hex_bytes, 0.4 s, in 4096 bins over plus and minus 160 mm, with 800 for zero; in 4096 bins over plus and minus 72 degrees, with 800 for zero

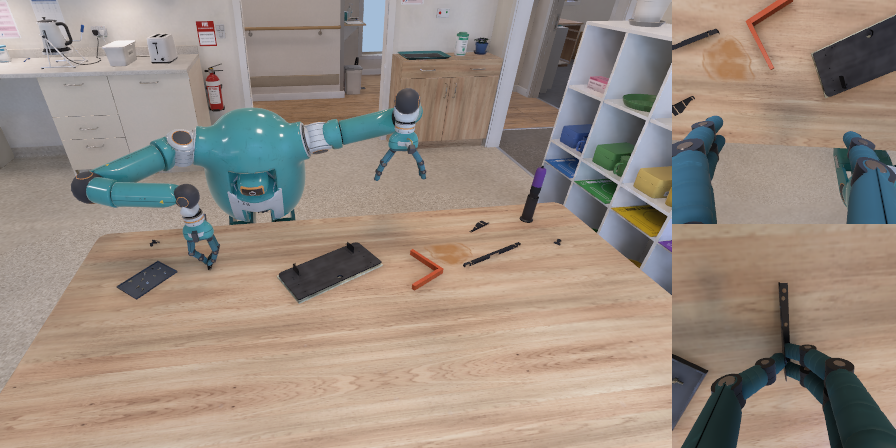R -410 797 1003, 8 100 1, 99 -8 10, 0, tips 0 -6 144, 12 6 146, -12 6 146. L 206 566 1148, 0 100 0, -99 0 -13, 126, tips 0 75 145, 12 -74 147, -12 -74 147. Base. Camera 1586, 0 55 84, 100 0 0

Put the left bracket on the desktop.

80082E5F3800800800FFF800800800800800800800800800800800800800800800000800800800800800800800800800800800800
